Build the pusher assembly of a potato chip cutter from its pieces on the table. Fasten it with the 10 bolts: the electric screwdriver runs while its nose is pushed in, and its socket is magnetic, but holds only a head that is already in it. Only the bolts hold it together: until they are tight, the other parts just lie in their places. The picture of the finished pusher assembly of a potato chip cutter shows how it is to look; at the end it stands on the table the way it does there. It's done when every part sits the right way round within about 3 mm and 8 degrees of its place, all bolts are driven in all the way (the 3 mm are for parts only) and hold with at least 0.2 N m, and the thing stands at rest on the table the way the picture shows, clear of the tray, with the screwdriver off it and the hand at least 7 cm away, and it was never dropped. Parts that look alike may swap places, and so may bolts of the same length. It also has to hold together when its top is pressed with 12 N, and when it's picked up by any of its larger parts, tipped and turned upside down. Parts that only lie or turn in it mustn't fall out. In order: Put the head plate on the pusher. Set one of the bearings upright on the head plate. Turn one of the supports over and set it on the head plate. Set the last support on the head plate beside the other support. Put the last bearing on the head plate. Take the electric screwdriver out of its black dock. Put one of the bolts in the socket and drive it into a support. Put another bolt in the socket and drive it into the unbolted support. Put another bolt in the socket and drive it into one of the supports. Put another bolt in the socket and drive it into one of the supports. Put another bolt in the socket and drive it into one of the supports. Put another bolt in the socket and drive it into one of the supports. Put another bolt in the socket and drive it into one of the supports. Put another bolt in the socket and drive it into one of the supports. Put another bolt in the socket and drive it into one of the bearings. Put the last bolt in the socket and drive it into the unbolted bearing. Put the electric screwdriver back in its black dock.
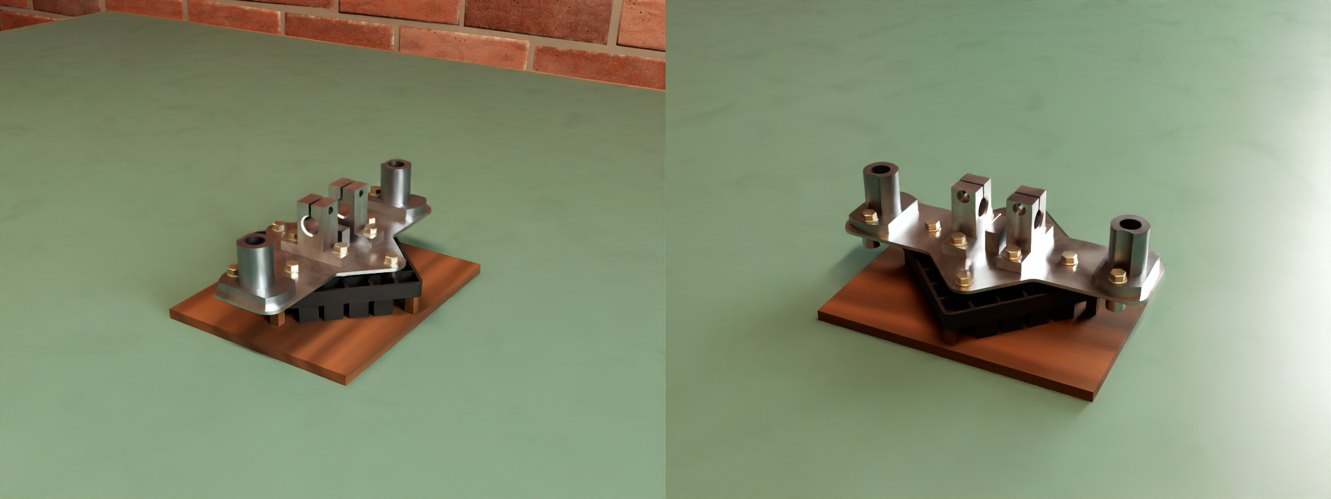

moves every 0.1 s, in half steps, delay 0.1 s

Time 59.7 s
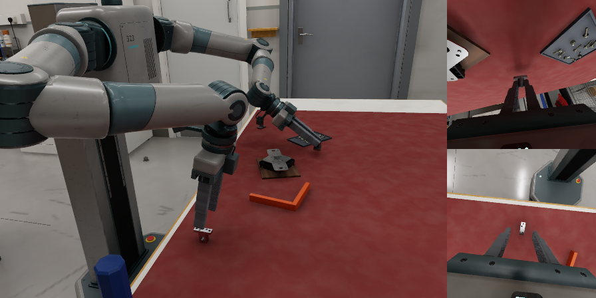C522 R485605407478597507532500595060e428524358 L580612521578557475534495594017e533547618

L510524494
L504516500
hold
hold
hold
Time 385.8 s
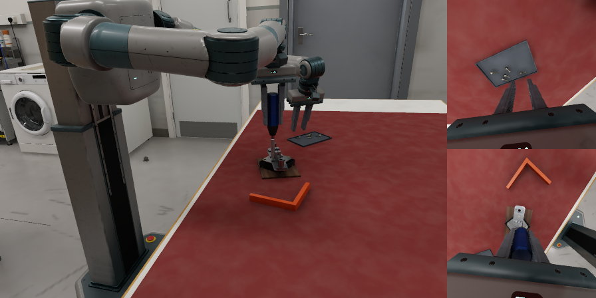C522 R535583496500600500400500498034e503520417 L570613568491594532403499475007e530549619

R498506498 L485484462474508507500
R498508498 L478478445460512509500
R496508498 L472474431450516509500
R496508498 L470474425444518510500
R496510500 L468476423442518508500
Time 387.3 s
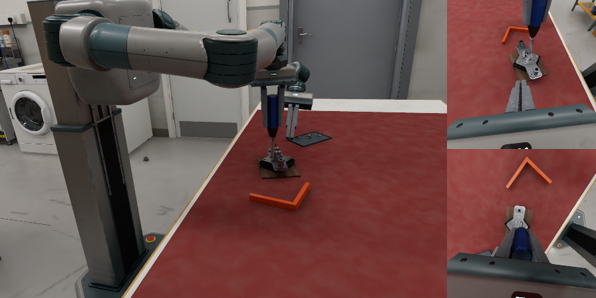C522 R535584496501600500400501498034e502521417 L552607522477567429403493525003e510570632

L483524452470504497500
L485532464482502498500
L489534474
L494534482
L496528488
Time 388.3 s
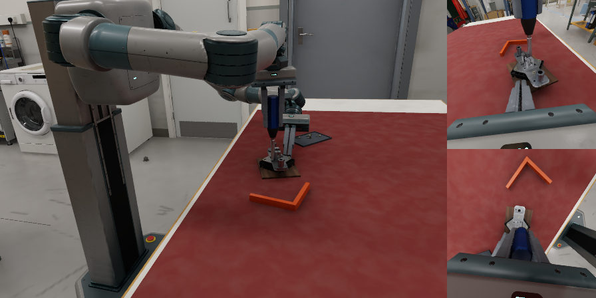C522 R535585496500600500400500498034e503522418 L549618513476553418404500528003e504581627

hold
L496514500502500500500
L496514500
hold
hold
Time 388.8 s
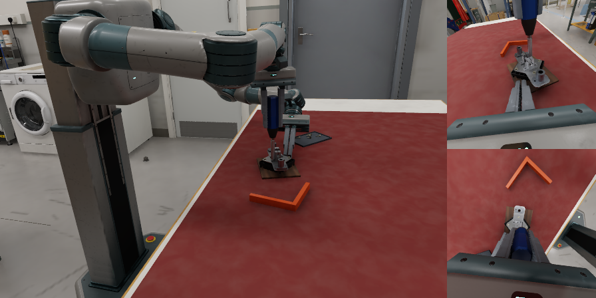C522 R535585496501600500400501498034e502522417 L549618512477552418404500528003e504581626

hold
hold
hold
R498506498
R498500498
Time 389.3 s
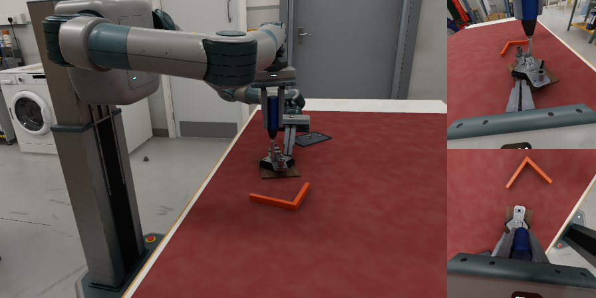C522 R535585496501600500400501498034e502522417 L549618512477552418404500528003e504581626

R498494498
R496494498
hold
R498506500
R498512500
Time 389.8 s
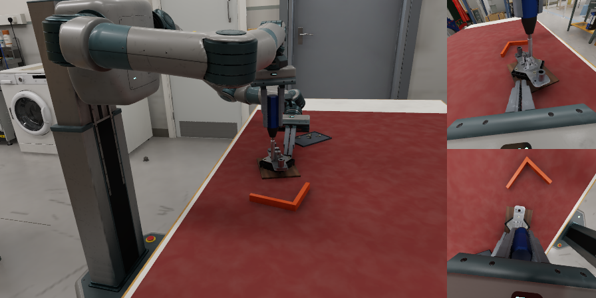C522 R535584496501600500400501498034e502522417 L550618512476552418404500528003e504581626

R498512500
hold
hold
hold
hold
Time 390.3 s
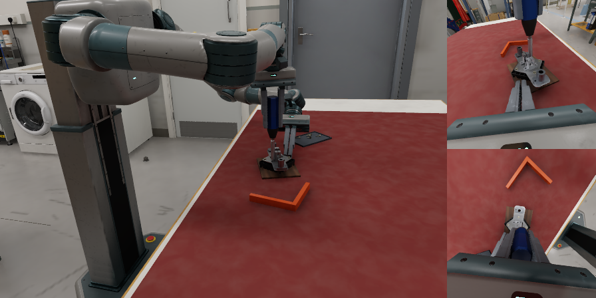C522 R535585496501600500400501498034e503522418 L550618512477552418404500528003e504581626

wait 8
R498504498
R498498498
R498494498
R498490498
R498488498
R498486498
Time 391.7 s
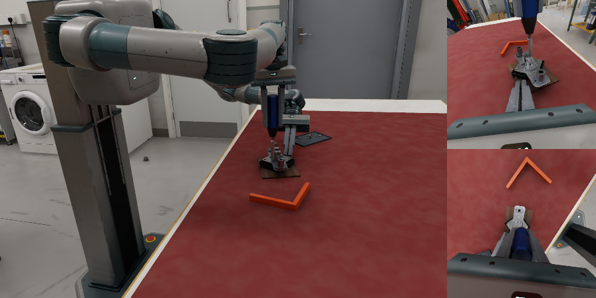C522 R535584496500600500400500498034e502521417 L550618512476551418404500528003e504581627

R498482498
R498484498
hold
hold
hold
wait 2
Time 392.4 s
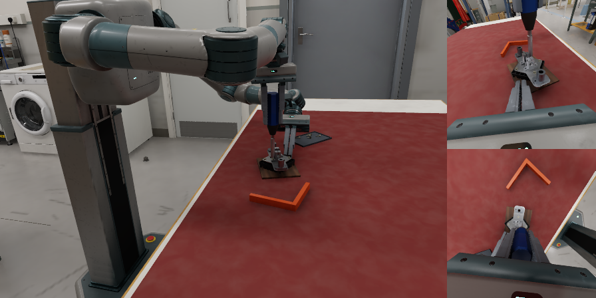C522 R535582496500600500400500498034e503520417 L550618512477552418404500528003e504581627

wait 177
R498494498
R498492498 L494510500
R498482500 L494504500
R496470500 L494492502
R494454500 L496478504
R492442500 L500460508502500498500
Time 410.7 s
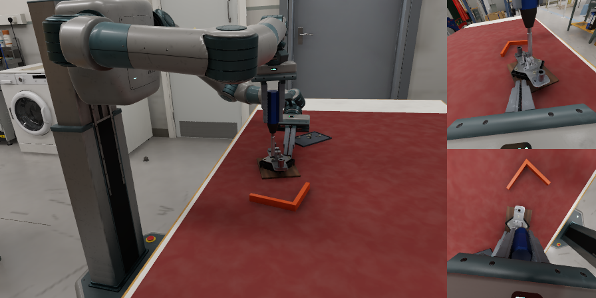C522 R535579496500600500400500498034e503518417 L549618513476553418404500528003e504580627

R492438498 L508450512502500496500
R492444498 L520448515502498490500
R496458498 L542454515505496480500
R498472498 L568460514507492468500
R498484500 L590468512509490458500
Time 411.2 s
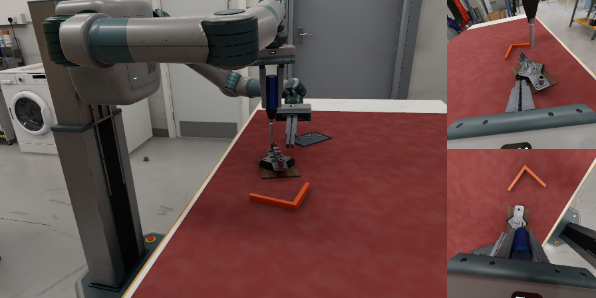C522 R534568496500600500400500498034e503511417 L555608516482556419404507526003e507574631

L604474509511490450500
L610482509512490444500e526476493
L612490511514490442500
L612494513514492440540
L612492515514494438540
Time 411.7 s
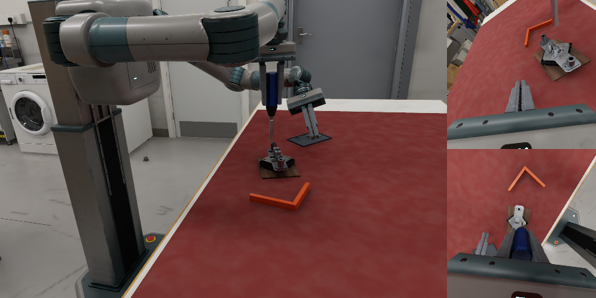C522 R534567496500600500400500498034e503511418 L579604518513564425412543522003e512570630

L610484515516496438540
L606476513518498435518
L602468511518500435500
L596462511518502433500
L590456512520504433500
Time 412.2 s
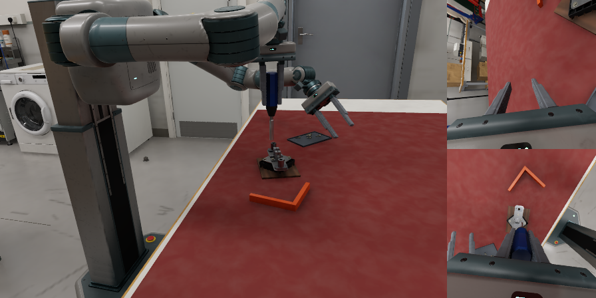C522 R534567496500600500400500498034e503511418 L604600522544559433442576529056e514569627

L584448508522506433500
L576442506524508435500
L568438502524508435500e516490486
L558434500524510435500
L550434497526512437500
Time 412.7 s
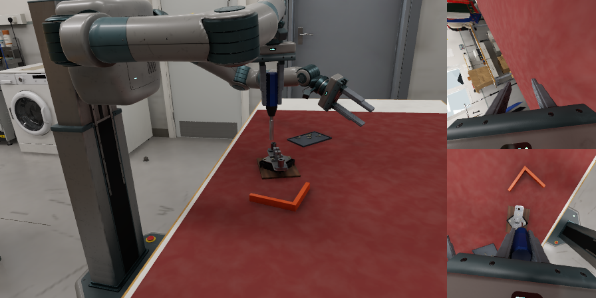C522 R534567496500600500400500498034e503511418 L623588523567542438487588546056e517567624

L542434495528512439500
L534434491528512441500
L526438487528514443500
L520438485529514445500
L514442484529514447500
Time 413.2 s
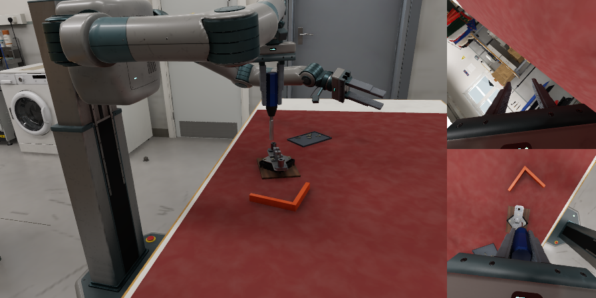C522 R534567496500600500400500498034e503511418 L632574522575522437532571563056e520564623

L510450482529514449500
L506452482529514451500
L501454480531514453500
L499456480531512455500
R496496498 L497460480531512455500
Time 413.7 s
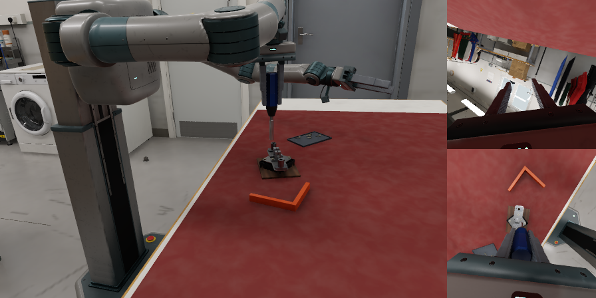C522 R534567496500600500400500498034e503511418 L634563518573508433561537571056e524559623

L495464480531512457500
L494468482533512457500
L494470482533512457500
L494474484535510459500
L492478482535512461500
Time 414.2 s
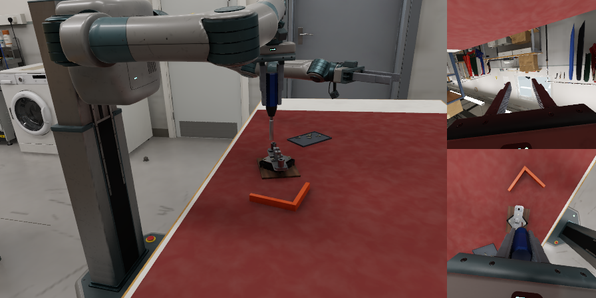C522 R534567496500600500400500498034e503511417 L634556514568502427573496568056e527553623

L490482482535512463500
L483488480533514465500
L477494477531516467500
L473498475531518469500
L471500475529520471500
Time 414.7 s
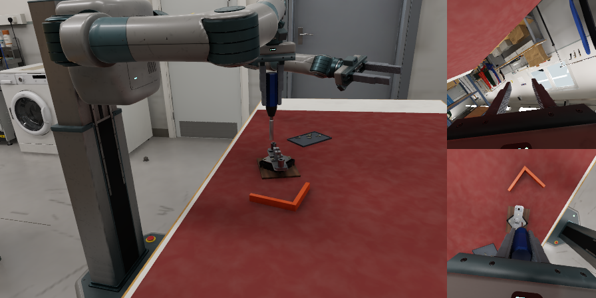C522 R534567496500600500400500498034e503511417 L631554510561503421573458554056e530544623

L469504475529522473500
L465510477529524475500
L461518481531524477500
L458524483531524479500
L456528485531526481500
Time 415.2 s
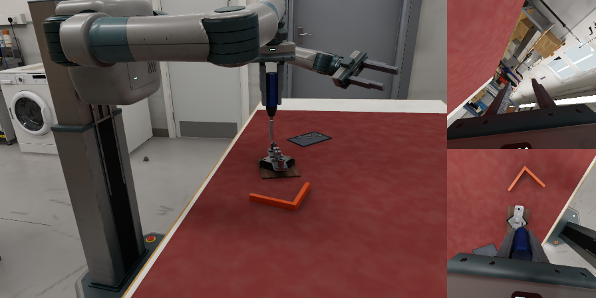C522 R534567496500600500400500498034e503511417 L624556505548511413569434529056e533533624

L454532485531528481500
L454534489534530483500
L454538493534530483500
L452544503536530485500
L450552511538530485500
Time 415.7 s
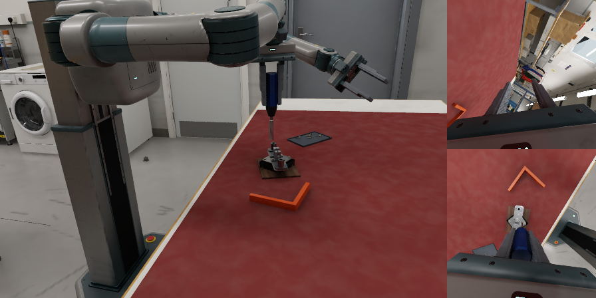C522 R534567496500600500400500498034e503511417 L615565502531528409561421496056e536521622

L451556519540532487500
L451560525540534489500
L453562533542534491500
L455562541542534491500
L457560553544532493500
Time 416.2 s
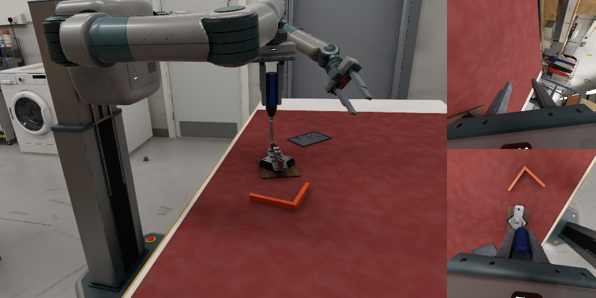C522 R534567496500600500400500498034e503511417 L604578508512553416548422458056e538510619

L460560565546530495500
L462558575548530497500
L464556581548530497500e509466472
L466550587548530499500e507482476
L467546593548528501500e506494482
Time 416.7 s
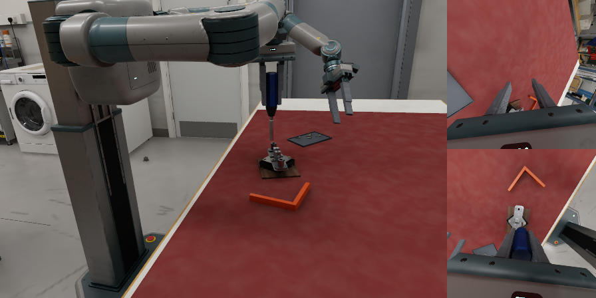C522 R534567496500600500400500498034e503511417 L596592524497578438530442425056e539501615

L469540599550526505500e506504486
L471530605550524507500e506506488
L473524611550522507500e506508488
L473528613550520507500e506512486
L477528603546518507500e508520484
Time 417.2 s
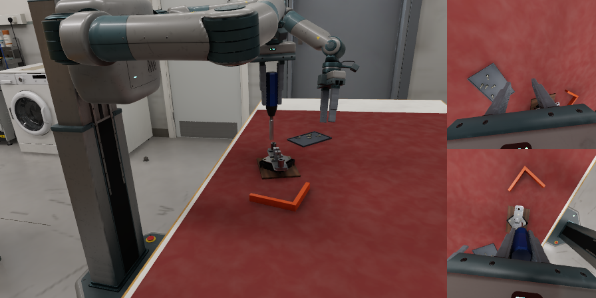C522 R534567496500600500400500498034e503511417 L590601547485595473515475404056e539501615

L480536589538516507500
L486548566528512507500
L491554542518508504500e509542480
L497546522
L496532508e504540494
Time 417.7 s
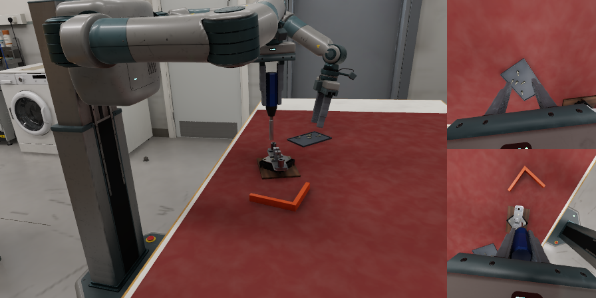C522 R534567496500600500400500498034e503511417 L587611564479598498505499400056e540507612

Re500498502 L498514502
hold
hold
hold
L496498498
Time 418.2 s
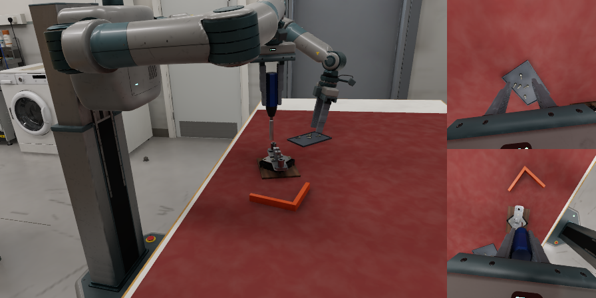C522 R534567496500600500400500497034e503511417 L587614565479598499505500400056e540510613

hold
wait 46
L498498498500500500460
L498500498500500500460
L496506498500502500460
L496514498500504500482
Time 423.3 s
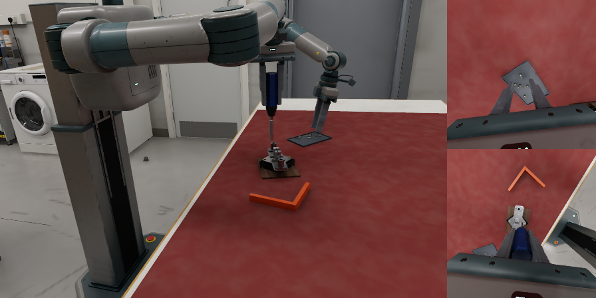C522 R534567496500600500400500498034e503511417 L587614565479598498505500400016e540511613

L494520500500506500500
L496522500500506500500
L496520500
L498514498
L496510498
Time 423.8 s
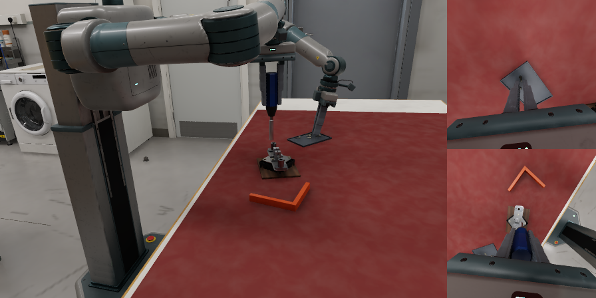C522 R534567496500600500400500498034e503511417 L587619565479598499501499400009e541514612

L498506498
L498504498
L498502498
L498502498
L498504500
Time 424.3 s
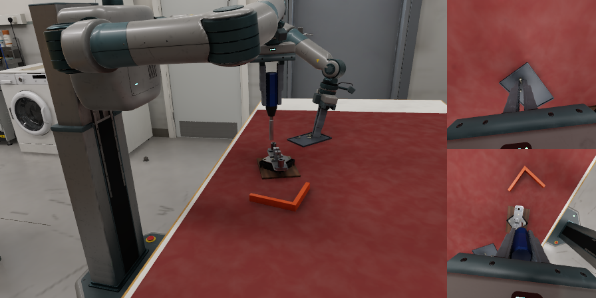C522 R534567496500600500400500498034e503511417 L587621565479598499501499400009e541515611

hold
L498506500
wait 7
L498504500
L498500498
L498498498500502500491
hold
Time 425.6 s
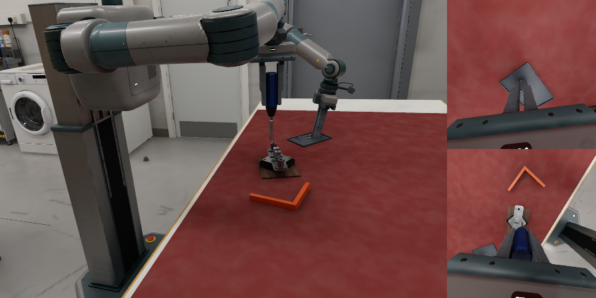C522 R534567496500600500400500498034e503511418 L587621565479598499501500400002e541515611

hold
hold
L496498500
hold
hold
hold
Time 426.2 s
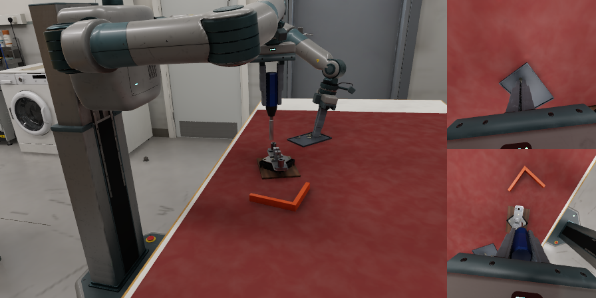C522 R534567496500600500400500498034e503511417 L587621565479598499501499400003e541515611

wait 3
L498496498
L498494498
L496486496498502500500
L492474494494506500500
L488466488486516498500
L482462482476526499500
L475462475466536499500
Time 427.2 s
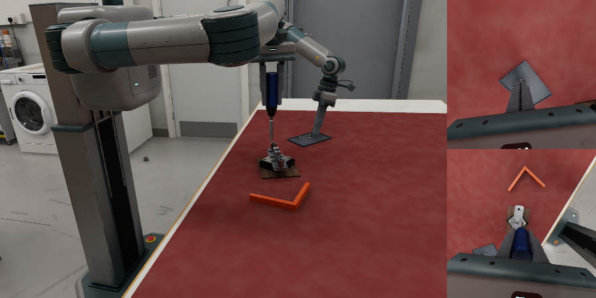C522 R534567496500600500400500498034e503511417 L586617563479598496494494400003e539513616

L473464471460544499500
L471464467456548495500
L469464467456548493500
L469466467454546489500
L469472465454546487500
